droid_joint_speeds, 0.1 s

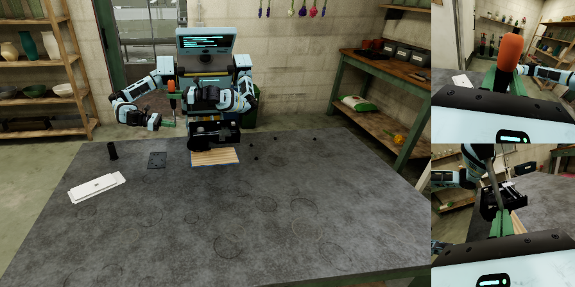R joints 80 62 -52 99 -32 51 -77, 532 -199 973, 16 97 -15, 99 -16 0, 2. L joints 101 -2 -48 72 -65 51 -50, 532 -201 1138, -16 -99 -1, -99 16 0, 29. Torso joints 361. Base. Camera 1697 -108 1593, -84 9 -54, 11 99 0

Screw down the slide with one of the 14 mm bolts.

[0.01, 0.00, 0.00, 0.01, 0.00, 0.00, 0.02, 1.00, 0.00, 0.00, 0.00, 0.00, 0.00, 0.00, 0.00, 1.00, 0.000, 0.000, 0.000, 0.00]
